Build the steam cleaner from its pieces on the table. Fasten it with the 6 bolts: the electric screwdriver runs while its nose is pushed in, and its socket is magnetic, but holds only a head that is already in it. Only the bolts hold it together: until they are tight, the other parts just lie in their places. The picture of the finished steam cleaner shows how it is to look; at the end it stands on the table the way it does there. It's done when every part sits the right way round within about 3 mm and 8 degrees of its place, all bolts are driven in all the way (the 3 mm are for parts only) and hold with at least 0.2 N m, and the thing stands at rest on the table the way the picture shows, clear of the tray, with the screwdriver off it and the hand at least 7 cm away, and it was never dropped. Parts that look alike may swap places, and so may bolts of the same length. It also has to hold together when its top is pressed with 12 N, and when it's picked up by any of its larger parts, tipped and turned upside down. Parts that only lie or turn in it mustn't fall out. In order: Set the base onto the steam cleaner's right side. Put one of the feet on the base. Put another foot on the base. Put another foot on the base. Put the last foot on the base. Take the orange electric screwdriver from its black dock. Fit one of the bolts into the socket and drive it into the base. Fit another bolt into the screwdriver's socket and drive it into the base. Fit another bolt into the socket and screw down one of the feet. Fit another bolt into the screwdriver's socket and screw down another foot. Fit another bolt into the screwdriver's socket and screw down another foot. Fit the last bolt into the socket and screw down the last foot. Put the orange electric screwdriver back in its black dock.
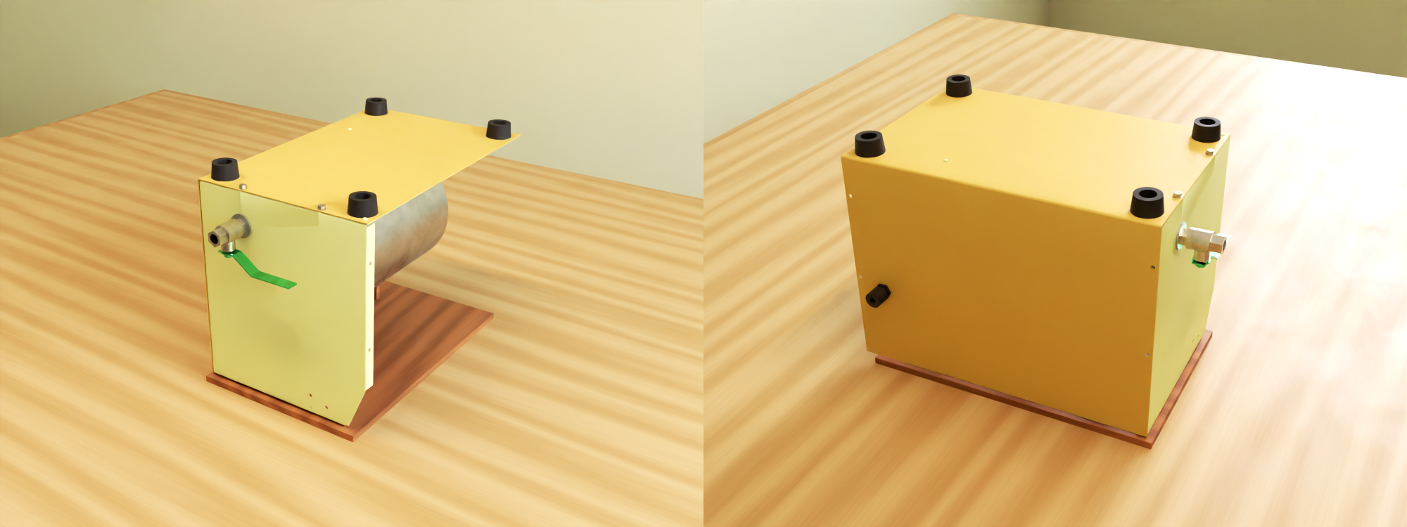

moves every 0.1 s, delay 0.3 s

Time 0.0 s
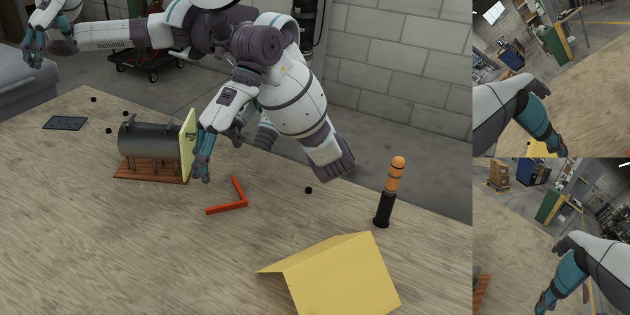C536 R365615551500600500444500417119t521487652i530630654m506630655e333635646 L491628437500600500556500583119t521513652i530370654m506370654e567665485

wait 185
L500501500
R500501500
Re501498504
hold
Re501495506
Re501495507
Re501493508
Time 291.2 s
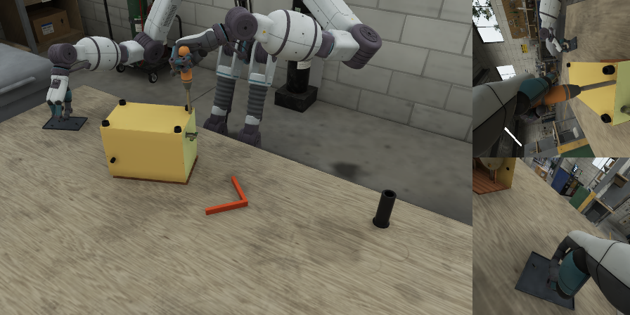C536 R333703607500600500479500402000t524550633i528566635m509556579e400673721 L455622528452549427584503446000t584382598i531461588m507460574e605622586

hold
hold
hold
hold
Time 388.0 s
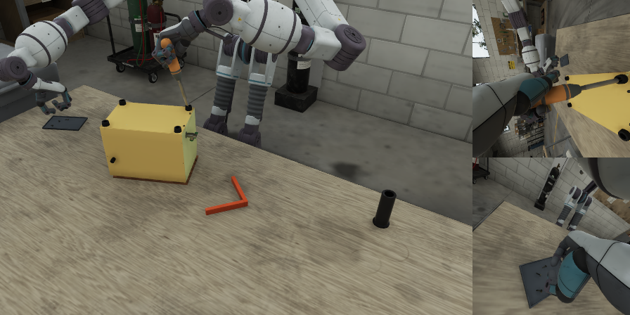C536 R326697609500600500579500561002t524542634i527575636m508554593e355617684 L442620537450560438572489432000t585383598i531461588m507460573e588619575

hold
L503499501500500502500
L507498502500500504500
L511497503499500505500
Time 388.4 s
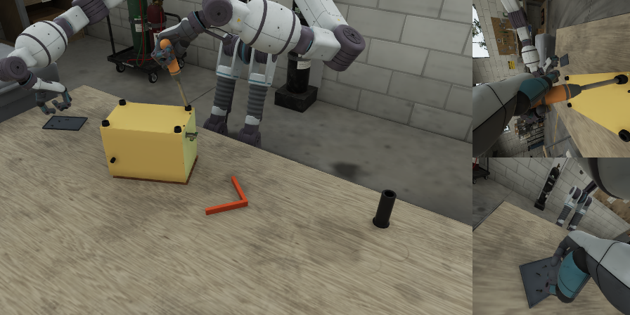C536 R326697609500600500579500561002t524542634i527575636m508554593e355617684 L442621536450560438572489432000t585383598i531461588m507460573e588619575

L511497503499500506500
L511499502500500506500
L510499501500501506500
L510499502499501506500
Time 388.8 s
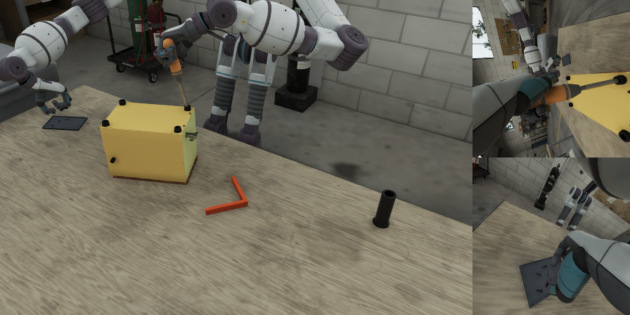C536 R326697609500600500579499561002t524542634i527575636m508554593e355617684 L444620537447557437573492432000t585383598i531461588m507460573e592620577

L510498502499500506500
L510499502499500506500
L510499502499500505500
L507500502500500503500
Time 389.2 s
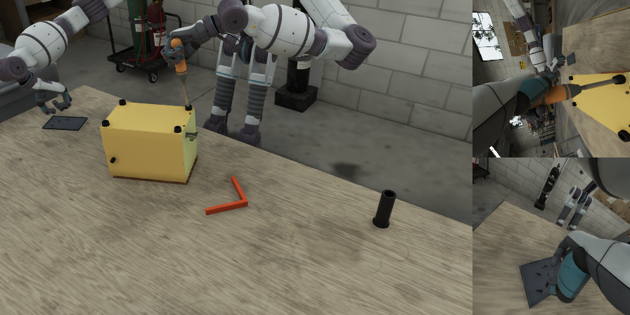C536 R326697609500600500579499561002t524542634i527575636m508554593e355617684 L448619538442551437573498432000t585383598i531461588m507460573e600621582

hold
L500501500500500500500
hold
hold
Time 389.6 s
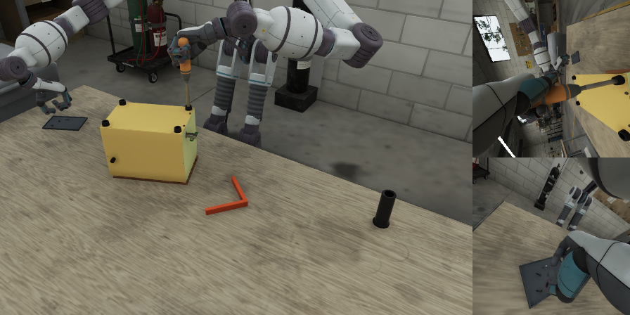C536 R327697609500600500579500561002t524542634i527575636m508554593e355617684 L452618538438546436573503432000t585383598i531461588m507460573e606621586

hold
hold
hold
Le497510503
L500500500
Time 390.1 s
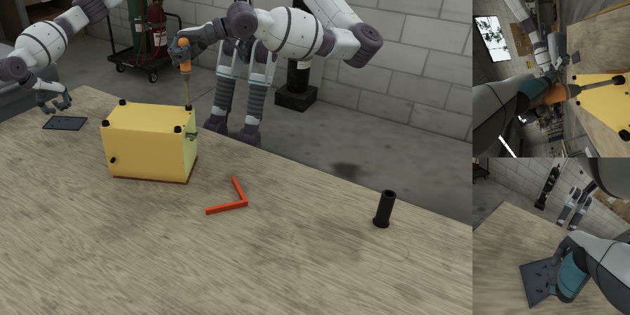C536 R326697609500600500579499561002t524542634i527575636m508554593e355617684 L452618538438546436573503432000t585383598i531461588m507460573e606621586

hold
hold
hold
hold
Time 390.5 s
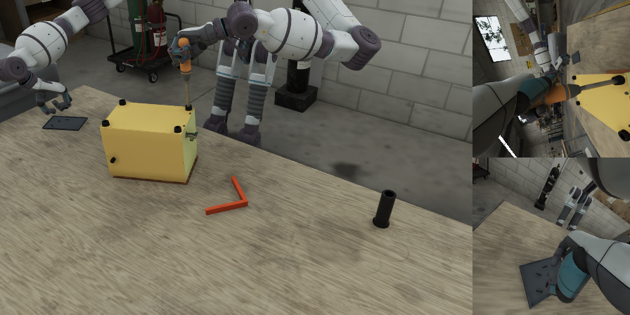C536 R326697609500600500579500561002t524542634i527575636m508554593e354617684 L452618538438546436573503432000t585383598i531461588m507460573e605624587

L500499500
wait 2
L501500501
L500500501
L499500500
hold
L499500499
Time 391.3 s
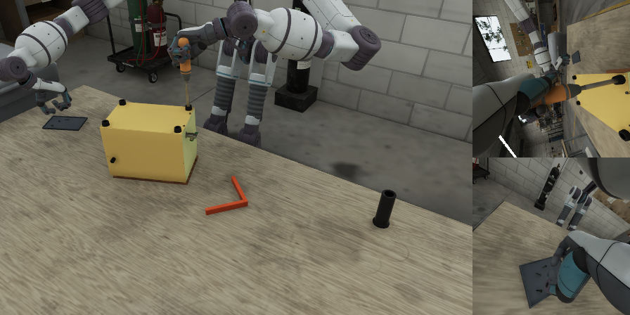C536 R326697609500600500579500561002t524542634i527575636m508554593e354617684 L452618538438546436573503432000t585383598i531461588m507460573e605624587

L500500499
L501500499
L502499500
L502500501
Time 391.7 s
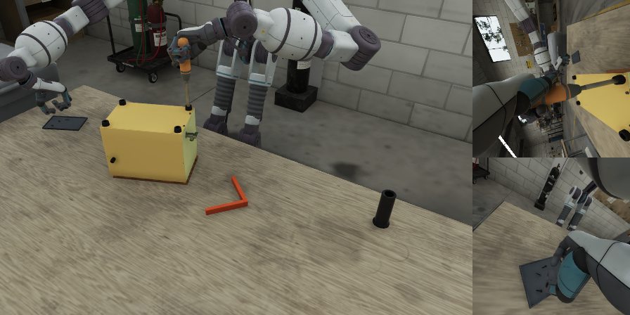C536 R326697609500600500579500561002t524542634i527575636m508554593e354617684 L451618538438546436573503432000t585383598i531461588m507460573e605624586

L501500502
L500500502
L499500502
L498500501
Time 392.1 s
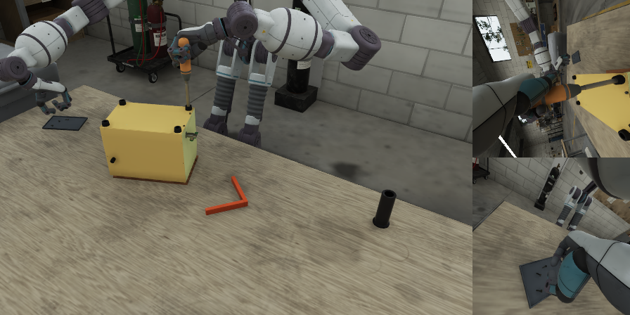C536 R326697609500600500579499561002t524542634i527575636m508554593e355617684 L452618538438546436573503432000t585383598i531461588m507460573e605624587

L497500499
L498500498
L500500497
L502500497
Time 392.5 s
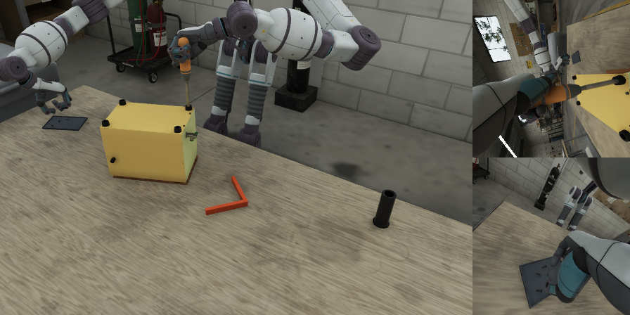C536 R326697609500600500579500561002t524542634i527575636m508554593e355617684 L452618539438546436573503432000t585383598i531461588m507460573e605624586

L503499498
hold
L500500499
hold
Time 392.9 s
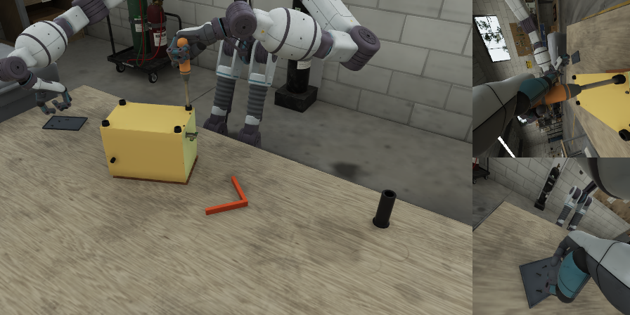C536 R326697609500600500579500561002t524542634i527575636m508554593e355617684 L451618538438546436573503432000t585383598i531461588m507460573e604624586

L500500500
hold
hold
hold
hold
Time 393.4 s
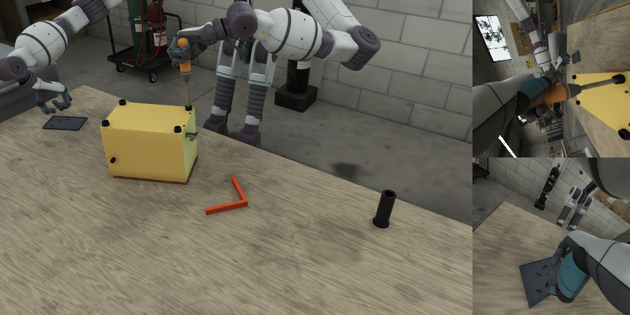C536 R326697609500600500579500561002t524542634i527575636m508554593e355617684 L452618537438546436573504432000t585383598i531461588m507460573e605624586

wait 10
L500500501
L500500503
L500500504
L500500503
L500500503
hold
